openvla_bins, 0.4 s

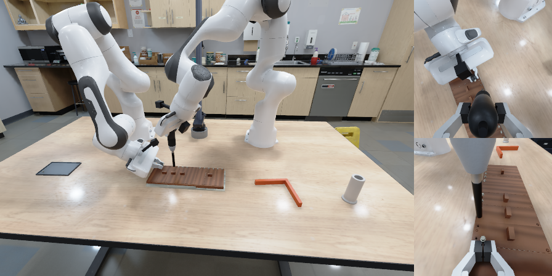R -205 119 853, 87 44 23, 0 46 -89, 2. L -145 -28 783, -45 63 63, 50 -40 77, 33. Camera 532, -1 -89 -46

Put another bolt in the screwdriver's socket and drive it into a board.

128 128 128 128 128 128 0 128 128 128 128 128 128 4
